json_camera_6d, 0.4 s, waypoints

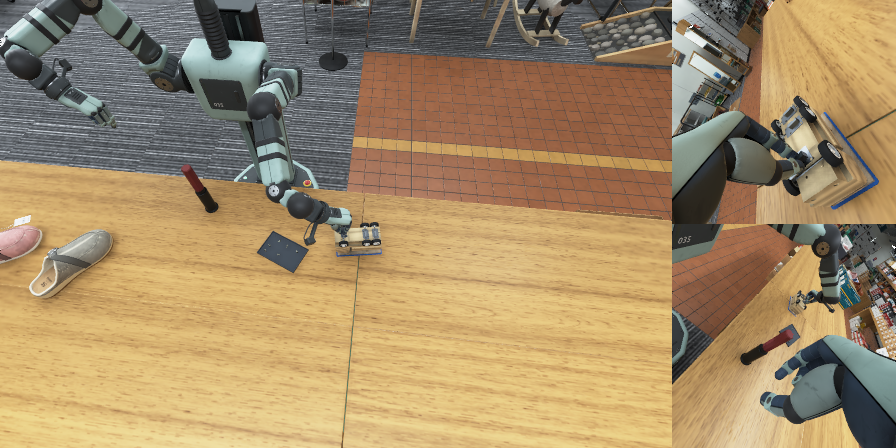R -667 -293 925, 1 49 87, 96 24 -15, 10, tips 13 24 104, 13 56 105, 5 37 62, -9 34 55. L 21 21 986, 10 45 89, -98 22 0, 0, tips 14 -33 105, 15 -46 106, 5 -38 54, -8 -36 48. Base. Camera 983, -1 -49 -87
{"right": {"position": [-0.667, -0.293, 0.925], "rotation": [0.288, -0.837, 0.466, 0.958, 0.245, -0.151], "gripper": 0.010, "thumb": [0.013, 0.024, 0.104], "index": [0.013, 0.056, 0.105], "middle": [0.005, 0.037, 0.062], "ring": [-0.009, 0.034, 0.055]}, "left": {"position": [0.021, 0.021, 0.986], "rotation": [0.196, 0.863, -0.465, -0.975, 0.221, -0.001], "gripper": 0.000, "thumb": [0.014, -0.033, 0.105], "index": [0.015, -0.046, 0.106], "middle": [0.005, -0.038, 0.054], "ring": [-0.008, -0.036, 0.048]}, "base": [0.000, 0.000, 0.000]}

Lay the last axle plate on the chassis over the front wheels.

{"right": {"position": [-0.668, -0.293, 0.925], "rotation": [0.287, -0.837, 0.467, 0.958, 0.245, -0.151], "gripper": 0.010, "thumb": [0.012, 0.024, 0.104], "index": [0.013, 0.056, 0.105], "middle": [0.005, 0.036, 0.062], "ring": [-0.009, 0.034, 0.055]}, "left": {"position": [0.021, 0.023, 0.989], "rotation": [0.196, 0.864, -0.463, -0.975, 0.222, 0.003], "gripper": 0.000, "thumb": [0.016, -0.042, 0.102], "index": [0.016, -0.037, 0.103], "middle": [0.005, -0.038, 0.054], "ring": [-0.008, -0.036, 0.048]}, "base": [0.000, -0.001, 0.000]}
